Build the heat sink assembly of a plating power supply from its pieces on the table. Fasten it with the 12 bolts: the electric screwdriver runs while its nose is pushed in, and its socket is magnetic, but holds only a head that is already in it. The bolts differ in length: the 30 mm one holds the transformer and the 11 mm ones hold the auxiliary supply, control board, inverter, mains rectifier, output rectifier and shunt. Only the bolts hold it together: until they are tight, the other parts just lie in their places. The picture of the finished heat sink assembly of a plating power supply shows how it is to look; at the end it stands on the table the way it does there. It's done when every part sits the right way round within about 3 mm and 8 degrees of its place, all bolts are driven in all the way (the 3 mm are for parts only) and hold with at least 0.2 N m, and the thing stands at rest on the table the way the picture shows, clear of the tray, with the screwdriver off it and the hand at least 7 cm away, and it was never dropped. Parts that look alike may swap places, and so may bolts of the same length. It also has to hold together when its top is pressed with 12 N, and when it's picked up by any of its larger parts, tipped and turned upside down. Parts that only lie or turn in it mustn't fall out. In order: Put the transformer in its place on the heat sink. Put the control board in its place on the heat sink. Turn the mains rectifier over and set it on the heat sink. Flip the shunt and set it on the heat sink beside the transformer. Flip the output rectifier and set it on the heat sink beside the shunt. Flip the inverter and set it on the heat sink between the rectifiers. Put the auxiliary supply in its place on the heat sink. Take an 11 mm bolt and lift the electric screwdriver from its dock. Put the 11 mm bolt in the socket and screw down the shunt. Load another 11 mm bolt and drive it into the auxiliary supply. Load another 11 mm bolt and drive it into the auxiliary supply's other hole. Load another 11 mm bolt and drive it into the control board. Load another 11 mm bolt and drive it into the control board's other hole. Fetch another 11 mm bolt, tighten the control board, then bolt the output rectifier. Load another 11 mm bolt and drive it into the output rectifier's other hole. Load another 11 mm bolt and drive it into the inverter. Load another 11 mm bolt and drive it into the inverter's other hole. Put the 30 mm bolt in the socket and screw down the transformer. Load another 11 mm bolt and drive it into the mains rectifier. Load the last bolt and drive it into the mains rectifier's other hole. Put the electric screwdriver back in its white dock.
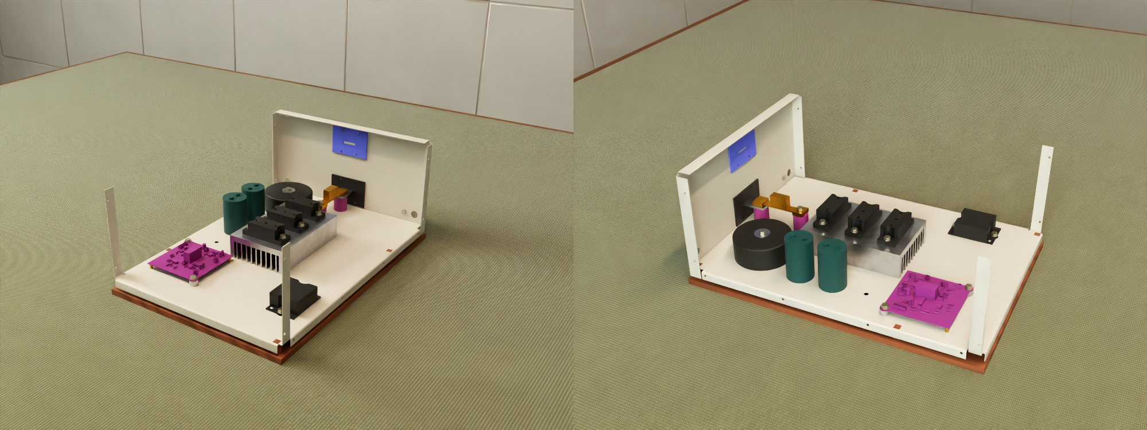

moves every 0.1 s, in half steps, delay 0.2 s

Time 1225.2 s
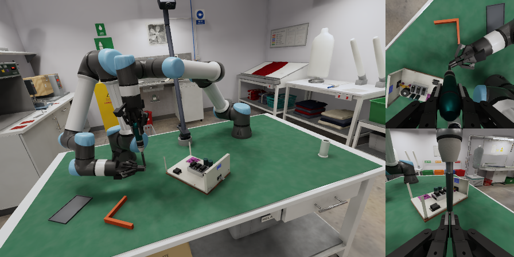C522 R428621433598519512512500401002 L431574433498600498409499540030

L498498501500484500500
L500500500500484500500
L500500500500484503500
L500500500500494503500
L500498500500504500500
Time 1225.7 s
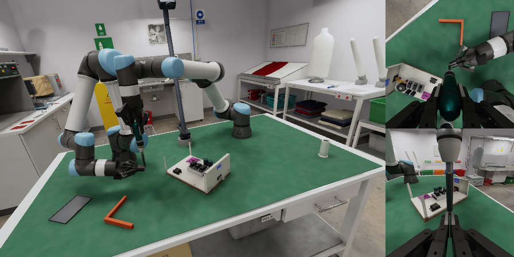C522 R428621433597519512512500401002 L431574433499600498404499528030

L500498500500506500500
hold
hold
hold
hold
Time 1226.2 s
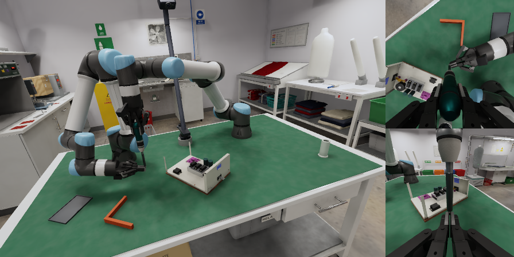C522 R428621433597519512512500401002 L431574433499600498404499527030

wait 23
R500500500500500500511
hold
hold
hold
hold
hold
hold
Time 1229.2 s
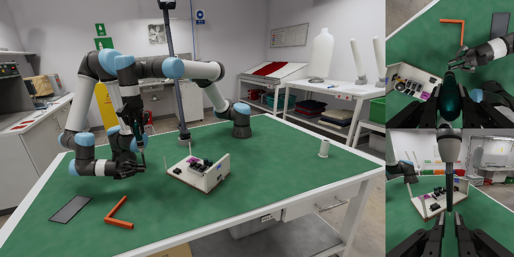C522 R428621433597519512512500401017 L431574433498600498404499527030

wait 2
R490500498 L500482500
R477498498 L503466500
R462496496 L514460507
R448492492 L529470512
R440484492 L554482522
R438476493 L577496531
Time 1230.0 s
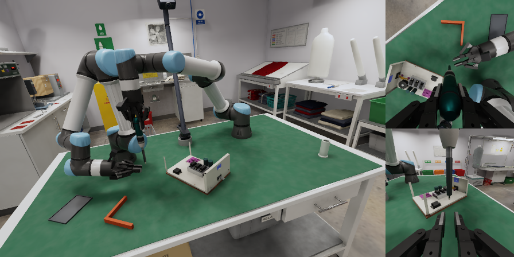C522 R421621432597519512512500401017 L433568434498600497404499527030

R437470491 L591506538
R440468492 L591514540
R447470493 L592518539500500500500
R455474494 L592518539
R466480495 L588520537
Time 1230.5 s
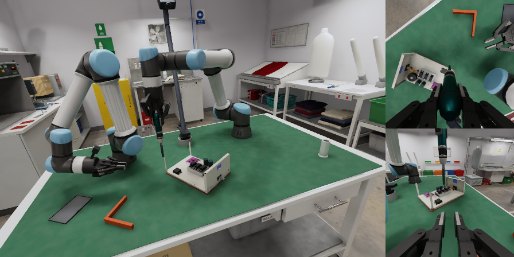C522 R404614430597519512512500401017 L455570443498600497404498527030

R475484495 L588524537
R482488497 L581532535
R486492499 L572538530
R489494499 L547542520
R493496498 L522544510
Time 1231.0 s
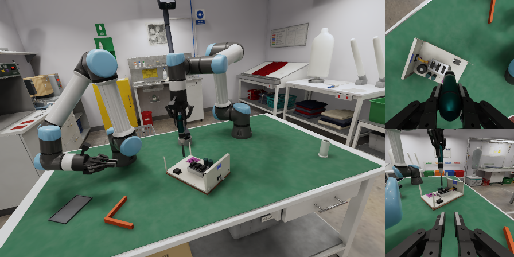C522 R397609429597519512512500401017 L478578453497600497404498527030

R496498498 L505540503
L502532499
L500520500
L500514500
L500506500
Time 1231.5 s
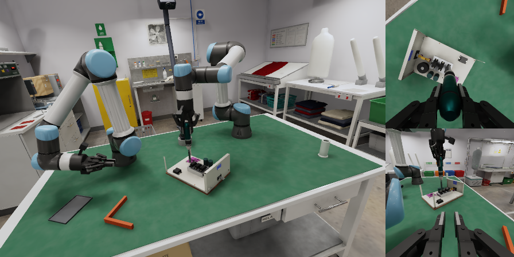C522 R395608429597519512512500401017 L483588455498600498404499527030

hold
hold
hold
hold
hold
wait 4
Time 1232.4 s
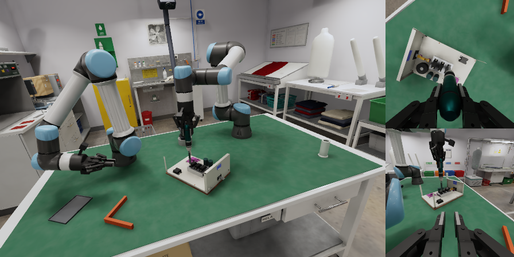C522 R395608429597519512512500401017 L483590455498600497404499527030

hold
hold
hold
hold
hold
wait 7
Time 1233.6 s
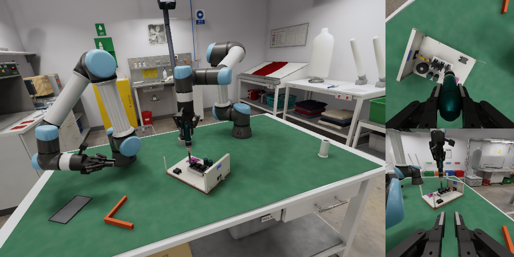C522 R395608429597519512512500401017 L483590455498600497404499527030

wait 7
L500500500
L500502500
L502504499
L502504499
L500504500
L500504500
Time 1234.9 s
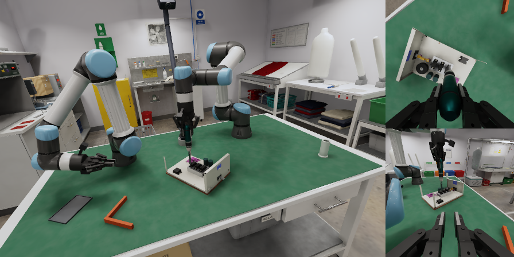C522 R395608429597519512512500401017 L483591455498600497404499527030

L500504500
L500504500
L501502502
L501502502
L501502502
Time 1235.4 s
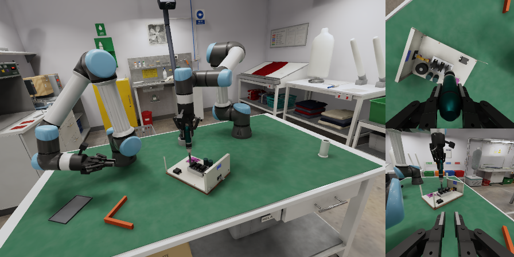C522 R395608429597519512512500401017 L483592455498600498404499527030

L500502500
L500500497
L502500499
L503500503
L501500504
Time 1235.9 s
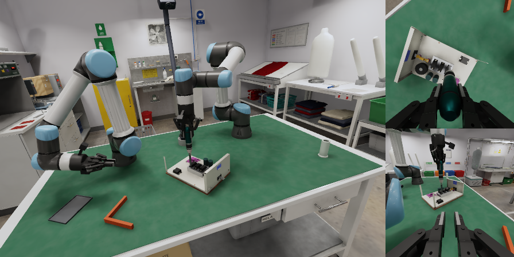C522 R395608429597519512512500401017 L483593455498600498404498527030

L497500503
hold
L497500497
hold
L502500496
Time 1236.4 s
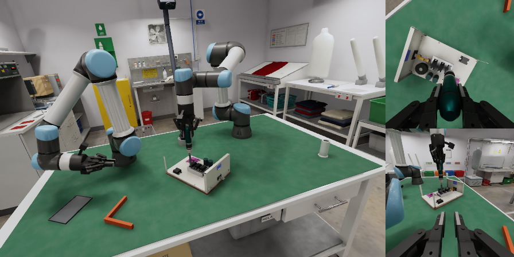C522 R395608429597519512512500401017 L483593455498600497404499527030

L503500500
L501500502
hold
hold
hold
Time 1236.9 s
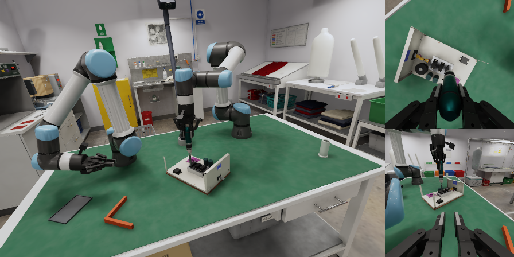C522 R395608429597519512512500401017 L483593455498600498404498527030

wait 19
L500504500
L500506500
L500508500
L500510500
hold
hold
hold
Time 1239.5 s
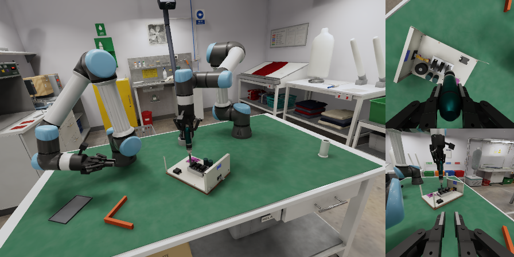C522 R395608429597519512512500401017 L483594455498600498404499527030

L500508500
hold
hold
hold
hold
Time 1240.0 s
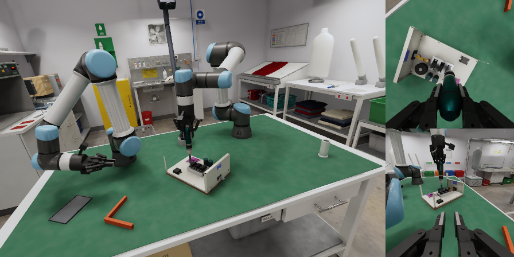C522 R395608429597519512512500401017 L483594455498600498404499527030

L500508500
hold
hold
hold
hold
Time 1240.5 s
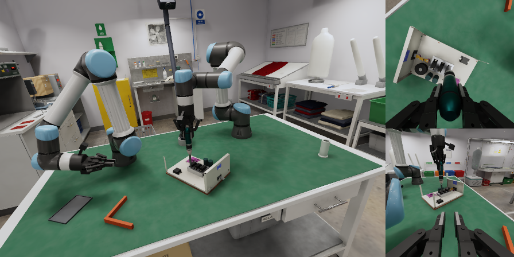C522 R395608429597519512512500401017 L483594455498600498404499527030

L500508500
hold
L500508500500500500500
hold
hold
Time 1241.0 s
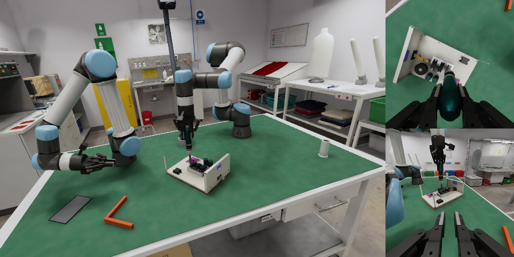C522 R395608429597519512512500401017 L483594455498600498404499527030

hold
hold
L500508500
hold
hold
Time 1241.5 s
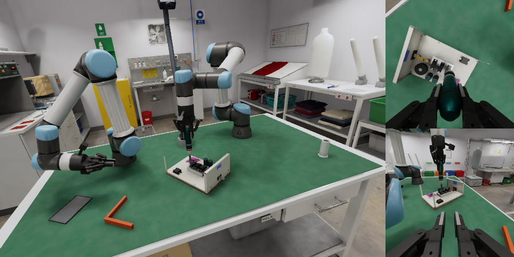C522 R395608429597519512512500401017 L483594455498600498404499527030

hold
L501508502
hold
hold
hold
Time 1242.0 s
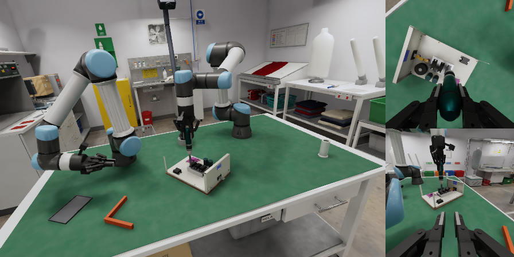C522 R395608429597519512512500401017 L483595455498600498404499527030

hold
L500508500
hold
L500508500
hold
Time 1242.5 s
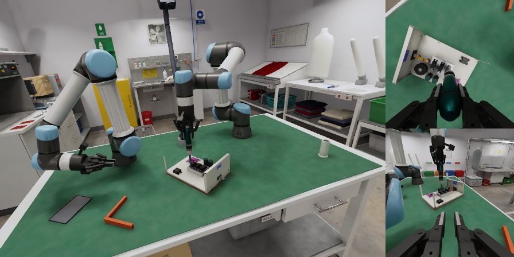C522 R395608429597519512512500401017 L483595455498600497404499527030

hold
hold
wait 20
L500494500
L501472502
L510458502
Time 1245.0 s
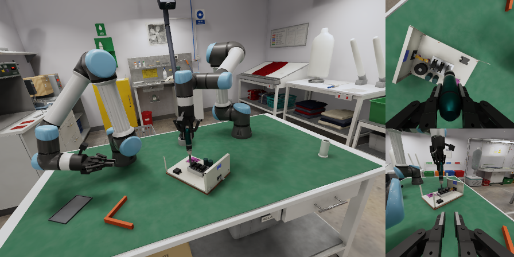C522 R395608429597519512512500401017 L483595455498600498404499527030

L524450503500498500500
L549456505500496500500
L579462508500492500500
L597472511502490499500
L604482513502490499500
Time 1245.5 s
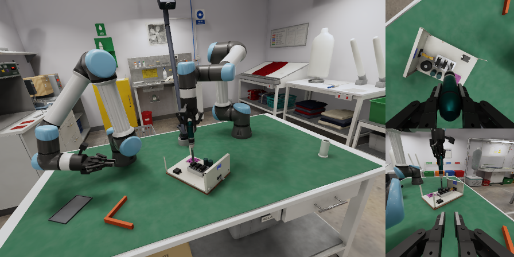C522 R395608429597519512512500401017 L489585456498600497403499526030

L607488513502492499500
L608488512500492497500
L607490510500490497500
L607490513500490497500
L607490513502490499500
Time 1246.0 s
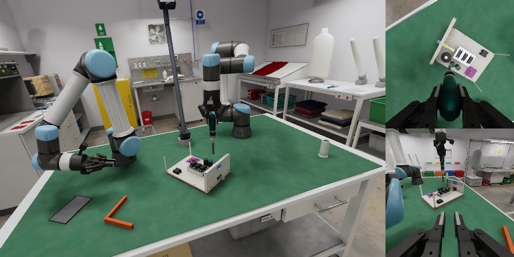C522 R395608429598518512512500401017 L517580459498600498402498517030

L607488510500490500500
L606490512500490497500
L608490512500490497500
L608490512500490497500
L608490512500490497500
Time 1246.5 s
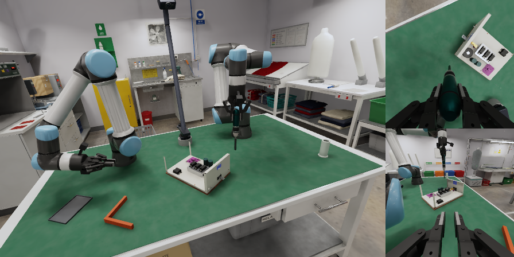C522 R395608429598518512512500401017 L546578462498600497400498508030

L608490512500492497500
L610490510502490499500
L608490512502490499500
L608488512500490497500
L607488510500490497500
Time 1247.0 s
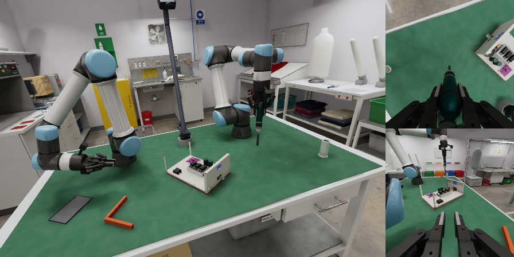C522 R395608429598519512512500401017 L576576465498600497400498499030

L608490512502490499500
L608492512502490499500
L607490510500490497500
L608490512500490497500
L610490513502492499500
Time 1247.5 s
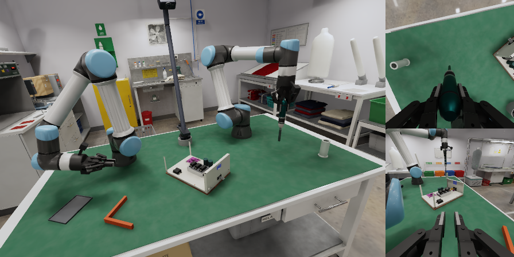C522 R395608429597519512512500401017 L605573469498600497401498490030

L608490512502492499500
L610490510502490499500
L607490510499490498500
L607490510499490498500
L607494510500490497500
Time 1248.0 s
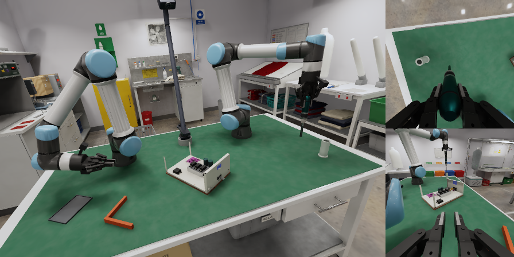C522 R395608429597519512512500401017 L635571472499600497402498481030

L606500512502490499500
L594508511500492500500
L572520509499494498500
L544528504500496497500
L520530501
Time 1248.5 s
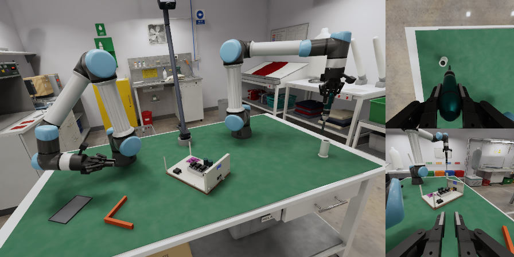C522 R395608429597519512512500401017 L663570475499600497404498472030

L504526499
L499520498
L497510500
L497502500
hold
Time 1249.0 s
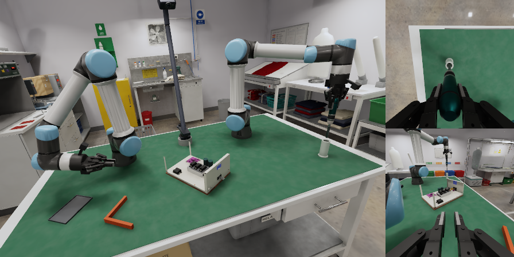C522 R395608429597519512512500401017 L669578476500600497404499470030

hold
hold
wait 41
L501510502
L501528502
L502546499
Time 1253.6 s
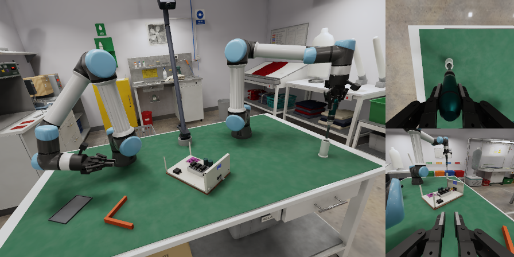C522 R395608429597519512512500401017 L669579476500600497404499471030

L502554499
L500560500
L498562501
L498554501
L500542500
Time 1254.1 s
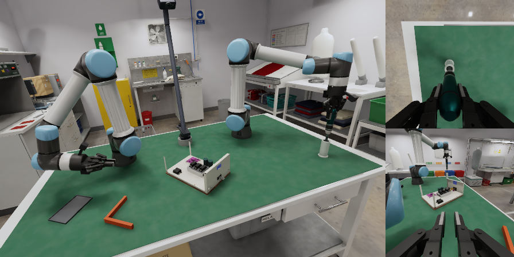C522 R395608429597519512512500401017 L669593476500600497404499471030

L500530500
L500522500
L500514500
L500508500
L500504500
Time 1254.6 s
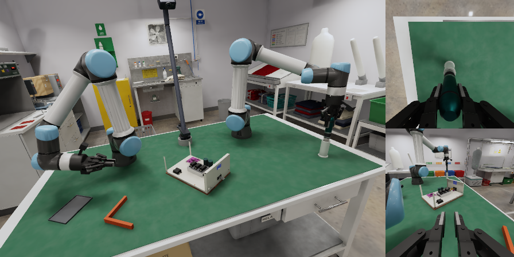C522 R395608429597519512512500401017 L669603476500600497404499471030

L500502500
hold
hold
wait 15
L500498500500500500518
L500500500
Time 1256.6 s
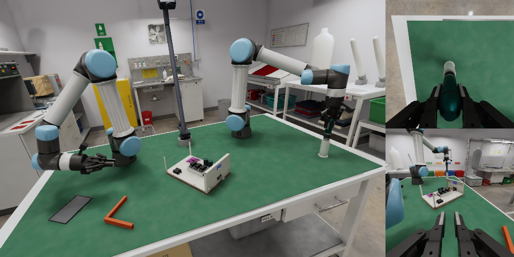C522 R395608429597519512512500401017 L669604476500600497404499471030

hold
hold
hold
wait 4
L500492500
L500478500
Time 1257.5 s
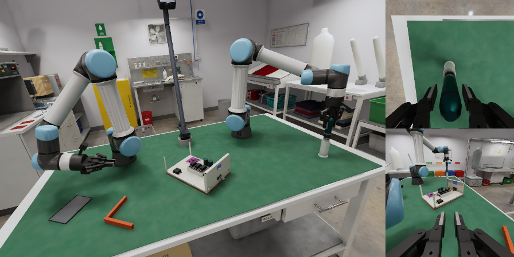C522 R395608429597519512512500401017 L669604476500600497404499471048

L500456500
L500438503
L500434503
L500440503
L498450501
